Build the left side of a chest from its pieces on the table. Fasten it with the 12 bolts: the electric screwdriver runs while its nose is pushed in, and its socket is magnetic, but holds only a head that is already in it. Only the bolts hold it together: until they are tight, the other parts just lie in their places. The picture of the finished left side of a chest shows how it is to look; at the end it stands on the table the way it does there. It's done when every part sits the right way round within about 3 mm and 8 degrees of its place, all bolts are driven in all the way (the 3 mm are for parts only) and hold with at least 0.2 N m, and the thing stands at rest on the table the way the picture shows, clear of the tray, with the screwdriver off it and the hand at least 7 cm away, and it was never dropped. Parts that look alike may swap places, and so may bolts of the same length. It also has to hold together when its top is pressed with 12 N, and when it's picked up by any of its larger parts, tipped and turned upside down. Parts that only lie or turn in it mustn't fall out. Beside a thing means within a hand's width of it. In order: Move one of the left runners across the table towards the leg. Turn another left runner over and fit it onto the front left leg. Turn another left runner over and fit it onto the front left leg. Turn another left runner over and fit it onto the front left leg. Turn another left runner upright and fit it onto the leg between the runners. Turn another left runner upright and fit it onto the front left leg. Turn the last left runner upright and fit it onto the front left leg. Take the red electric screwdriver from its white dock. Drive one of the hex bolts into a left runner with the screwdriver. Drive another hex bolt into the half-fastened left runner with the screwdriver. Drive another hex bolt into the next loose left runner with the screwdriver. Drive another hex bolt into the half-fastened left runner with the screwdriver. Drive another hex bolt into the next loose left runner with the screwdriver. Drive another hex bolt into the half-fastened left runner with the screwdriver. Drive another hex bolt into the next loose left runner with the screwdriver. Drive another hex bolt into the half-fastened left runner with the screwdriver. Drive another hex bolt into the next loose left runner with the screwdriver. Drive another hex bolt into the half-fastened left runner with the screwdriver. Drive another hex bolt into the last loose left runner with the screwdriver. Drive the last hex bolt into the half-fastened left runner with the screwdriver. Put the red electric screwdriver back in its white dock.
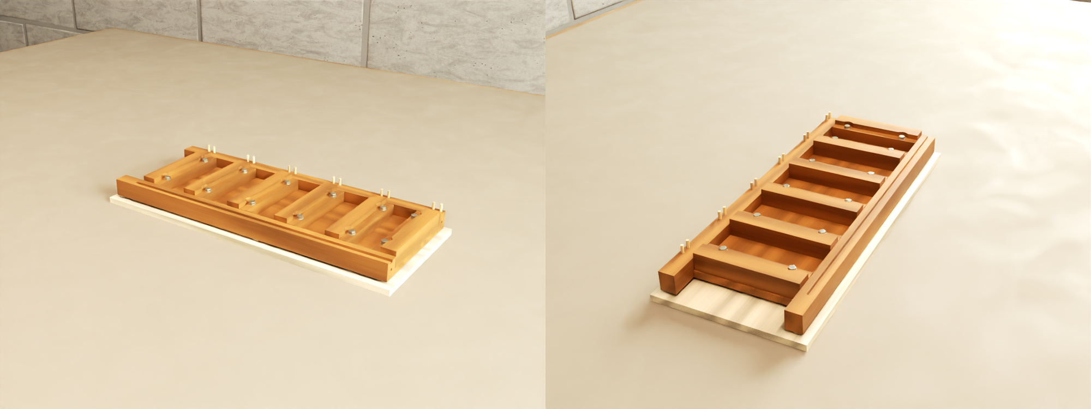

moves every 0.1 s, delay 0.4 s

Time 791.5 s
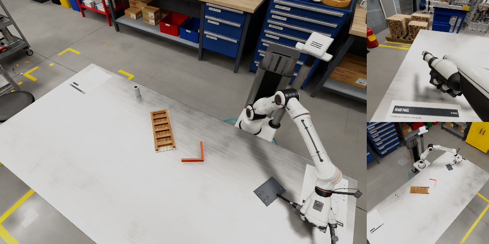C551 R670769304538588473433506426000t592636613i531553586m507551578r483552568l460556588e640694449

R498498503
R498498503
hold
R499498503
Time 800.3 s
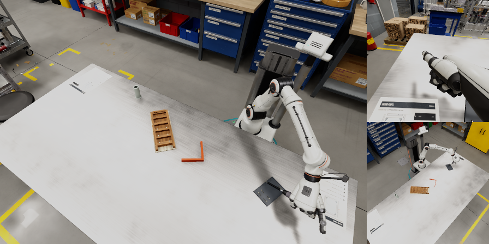C551 R657757317538587469431504427000t592636613i531553586m507551578r483552568l460556588e635686463

R458480526493504498500
R457481527494504498500
R456482527494504498500
R456482527494504498500
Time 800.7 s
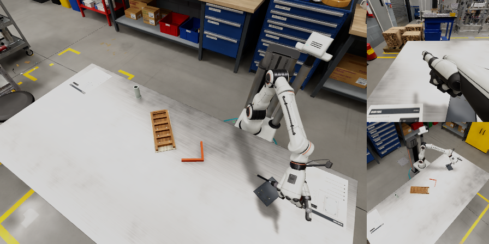C551 R638747326540581457427500431000t592636613i531553586m507551578r483552568l460556588e631682481

R456482526494504498500
R456482527494504498500
R457482528494504498500
R457483528494504498500
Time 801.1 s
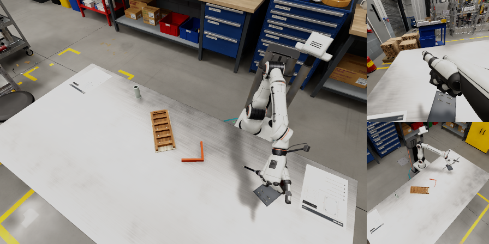C551 R622740335541574447424496435000t592636613i531553586m507551578r483552568l460556588e630681493

R457485528495504498500
R457486528495504498500
R457485529494504498500
R457486528494504498500
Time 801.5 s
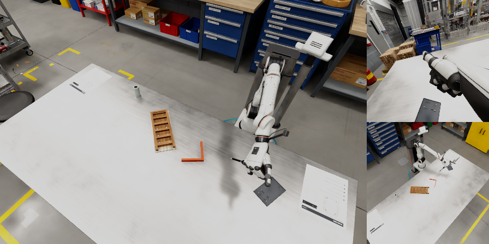C551 R603732347541565436420492441000t592636613i531553586m507551578r483552568l460556588e634682505

R458487527494504498500
R458487528494504498500
R459486529495504498500
R459487529495503497500
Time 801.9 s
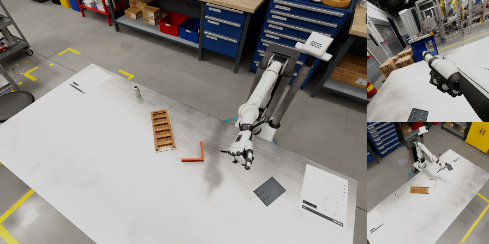C551 R584725359539556427416490447000t591636613i531553586m507551578r483552568l460556588e641684510

R459489529494503497500
R459489530494504498500
R459487531494504498500
R460487530495503497500
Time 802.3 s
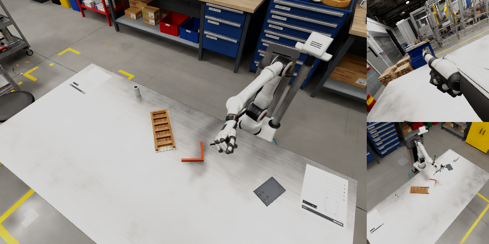C551 R566718371537546419412488453000t591636613i531553586m507551578r483552568l460556588e646684507

R460487529495503497500
R462489529494503497500
R462490530494504497500
R461490531494504497500
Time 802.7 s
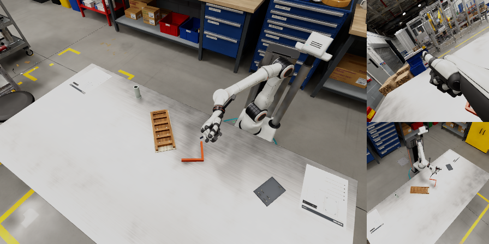C551 R548712384533536413409487460000t591636613i531553586m507551578r483552568l460556588e646683501

R461489531494503497500
R460491531494503498500
R462493531494503498500
R462493532494504497500
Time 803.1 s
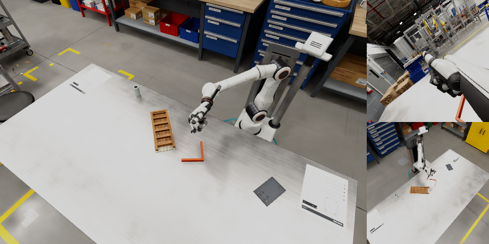C551 R528706399529524407406488467000t591636613i531553586m507551578r483552568l460556588e637682494

R462491531494504497500
R462490531494504497500
R461491532494504497500
R463492532494504498500
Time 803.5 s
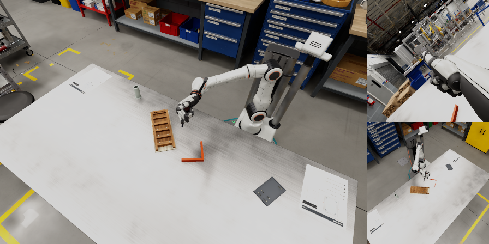C551 R513702412526515405405488472000t591636613i531553586m507551578r483552568l460556588e627681493

R466492532495504498500
R471494527495503498500
R476497522496503498500
R480503517497503498500
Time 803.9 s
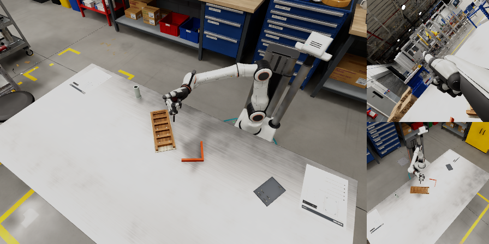C551 R495698426521504402403490479000t591636613i531553586m507551578r483552568l460556588e615683493

R483507515497502499500
R488511511
R494512506499501500500
R499510503
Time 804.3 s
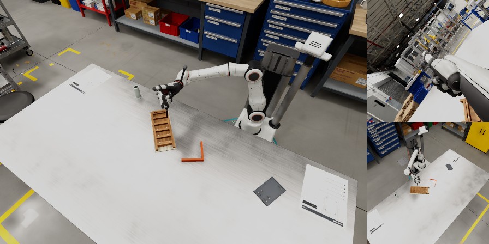C551 R483696438517496402402492483000t591636613i531553586m507551578r483552568l460556588e603686496

R501508501
R501503500
hold
hold
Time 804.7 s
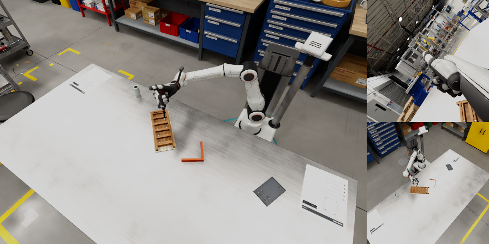C551 R478701442516492402402492485000t591636613i531553586m507551578r483552568l460556588e597688497

R502498500502500500500
hold
hold
hold
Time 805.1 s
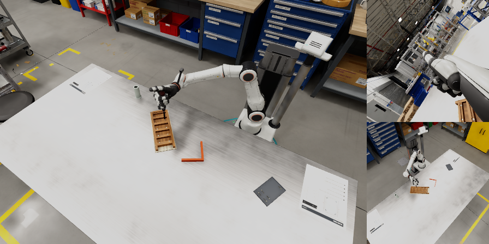C551 R478703442516492402401492485000t591636613i531553586m507551578r483552568l460556588e597688498

hold
hold
hold
hold
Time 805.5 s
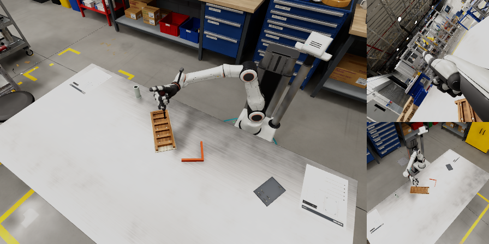C551 R478703442516493401401493485000t591636613i531553586m507551578r483552568l460556588e597688498

hold
hold
hold
hold
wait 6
